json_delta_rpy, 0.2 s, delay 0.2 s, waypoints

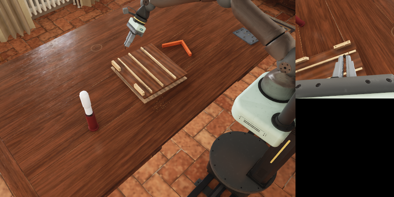R 710 310 151, 6 61 -79, 93 -32 -17, 6. Base. Camera -113 934 963, 47 -43 -77, -68 -73 0

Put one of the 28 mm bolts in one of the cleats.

{"arm": {"position": {"x": 22.4, "y": 59.4, "z": -18.0}, "rotation": {"roll": -2.7, "pitch": -8.3, "yaw": 10.8}, "grip": 0.00}, "base": {"forward": 0.0, "left": 0.6, "turn_left": 0.0}}
